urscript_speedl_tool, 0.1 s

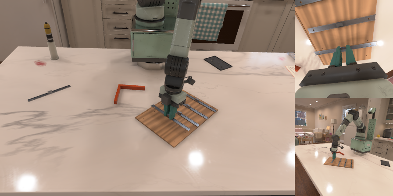R 115 599 648, 0 100 0, 71 0 -71, 17. Camera 649, 3 62 78, 100 -4 0

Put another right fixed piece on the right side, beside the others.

speedl(in_tool([0.005, 0.004, 0.038, 0.00, 0.00, 0.00]), a=5)
rq_move(227)
